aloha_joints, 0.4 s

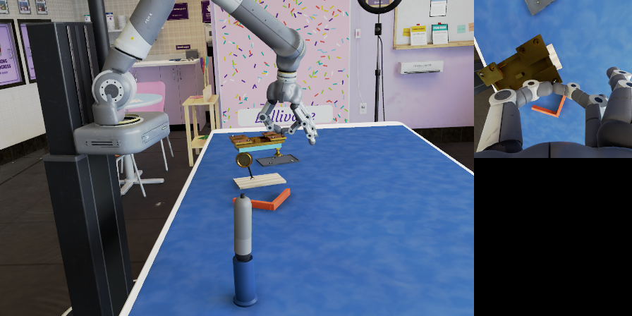R joints -21 28 -9 103 -2 66 -15, 544 159 173, -14 13 -98, 99 0 -14, 0, tips 0 -13 158, 30 105 171, 0 8 160, -30 106 171. Torso joints 723. Base. Camera 780 -1210 504, -26 92 -28, 96 26 -6
[-0.360, 0.490, -0.159, 1.802, -0.039, 1.158, -0.261, 0.00, 0.000, -0.013, 0.158, 0.030, 0.105, 0.171, 0.000, 0.008, 0.160, -0.030, 0.106, 0.171, 0.723, 0.000, 0.000, 0.000]

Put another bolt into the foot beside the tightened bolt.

[-0.347, 0.488, -0.155, 1.808, -0.026, 1.154, -0.276, 0.00, 0.000, -0.011, 0.157, 0.030, 0.105, 0.171, 0.000, 0.006, 0.159, -0.030, 0.106, 0.171, 0.723, 0.000, 0.000, 0.000]
